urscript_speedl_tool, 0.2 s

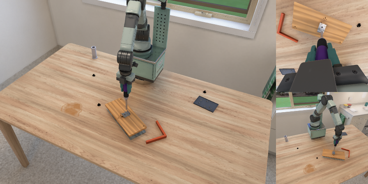R -59 909 1051, 0 100 0, -90 0 44, 31. Camera 1160, 1 66 75, 100 -1 0

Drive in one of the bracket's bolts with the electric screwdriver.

speedl(in_tool([0.004, -0.008, 0.071, 0.00, 0.00, 0.00]), a=5)
rq_move(255)
